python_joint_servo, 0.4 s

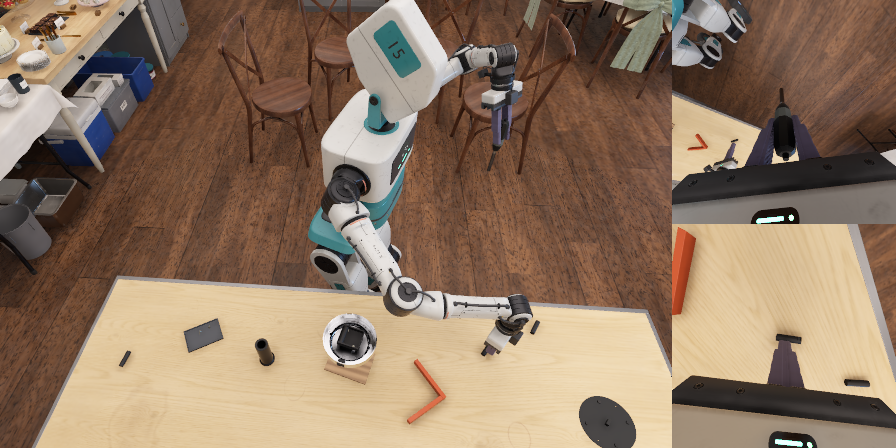R joints 70 36 -80 63 76 -81 43, 570 -291 794, 0 0 -100, 28 96 0, 0. L joints 103 65 -64 120 107 -104 30, 394 250 1146, 27 -16 -95, 50 87 0, 30. Torso joints 369. Base. Camera 394 -933 2026, -29 56 -77, 90 43 -3
right.servo_j([1.216, 0.626, -1.394, 1.103, 1.330, -1.410, 0.758])
right.gripper.move(0.000)
left.servo_j([1.806, 1.126, -1.111, 2.087, 1.860, -1.809, 0.527])
left.gripper.move(0.030)
torso.move(0.369)
base.move(0.000, 0.000, 0.000)

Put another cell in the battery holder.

right.servo_j([1.189, 0.635, -1.398, 1.159, 1.312, -1.395, 0.815])
left.servo_j([1.808, 1.124, -1.110, 2.085, 1.860, -1.811, 0.527])
left.gripper.move(0.000)
